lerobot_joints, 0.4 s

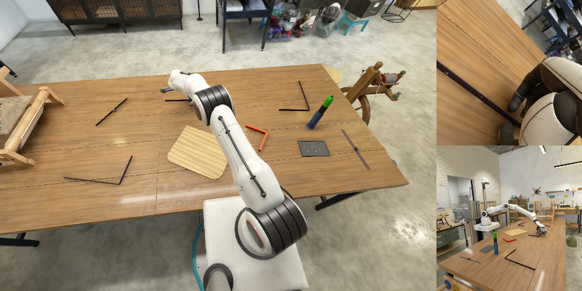R joints -21 67 52 -55 46 42, 861 207 0, -3 -20 -98, 99 -14 0, 8, tips 24 45 155, 25 88 157, 9 62 105, -14 57 93, -30 56 84. Torso joints 497. Base. Camera 12 150 789, 53 -6 -85, -12 -99 0
{"j1.pos": -20.9, "j2.pos": 67.2, "j3.pos": 52.0, "j4.pos": -55.2, "j5.pos": 45.6, "j6.pos": 42.2, "grip.pos": 6, "thumb_x.pos": 24.5, "thumb_y.pos": 45.3, "thumb_z.pos": 155.0, "index_x.pos": 24.9, "index_y.pos": 87.6, "index_z.pos": 156.6, "middle_x.pos": 8.8, "middle_y.pos": 61.6, "middle_z.pos": 105.1, "ring_x.pos": -13.8, "ring_y.pos": 56.9, "ring_z.pos": 93.5, "little_x.pos": -30.1, "little_y.pos": 55.7, "little_z.pos": 84.2, "t1.pos": 497.0, "forward.pos": 0.0, "left.pos": 0.0, "turn_left.pos": 0.0}

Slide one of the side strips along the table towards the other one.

{"j1.pos": -20.8, "j2.pos": 66.2, "j3.pos": 52.4, "j4.pos": -54.7, "j5.pos": 46.1, "j6.pos": 41.3, "grip.pos": 6, "thumb_x.pos": 24.6, "thumb_y.pos": 45.4, "thumb_z.pos": 155.0, "index_x.pos": 24.9, "index_y.pos": 88.3, "index_z.pos": 156.5, "middle_x.pos": 8.7, "middle_y.pos": 61.7, "middle_z.pos": 105.4, "ring_x.pos": -13.9, "ring_y.pos": 57.1, "ring_z.pos": 93.6, "little_x.pos": -29.8, "little_y.pos": 55.7, "little_z.pos": 84.2, "t1.pos": 497.0, "forward.pos": 0.0, "left.pos": 0.0, "turn_left.pos": 0.0}
